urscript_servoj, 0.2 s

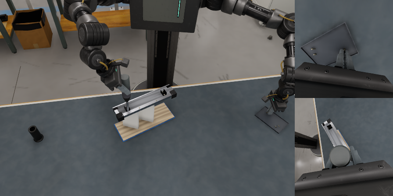R joints 110 16 -104 56 -77 47 32, 630 -116 344, -12 49 -86, 97 25 1, 37. L joints 82 69 -112 75 -61 4 -167, 438 618 15, 0 0 -100, -100 -9 0, 4. Torso joints 721. Base. Camera 1267 30 1099, -62 -6 -78, -10 99 1
servoj([1.9151, 0.2744, -1.8128, 0.9757, -1.3447, 0.8246, 0.5620]) # right
rq_move(169) # right
servoj([1.4246, 1.1987, -1.9485, 1.3107, -1.0585, 0.0742, -2.9090]) # left
rq_move(245) # left
set_torso([0.721])
set_base([0.000, 0.000, 0.0000])

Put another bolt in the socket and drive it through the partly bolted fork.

servoj([1.9069, 0.2730, -1.8102, 0.9731, -1.3412, 0.8275, 0.5624]) # right
rq_move(192) # right
servoj([1.4226, 1.1962, -1.9488, 1.3072, -1.0558, 0.0750, -2.9098]) # left
rq_move(239) # left
set_base([0.000, 0.000, -0.0001])
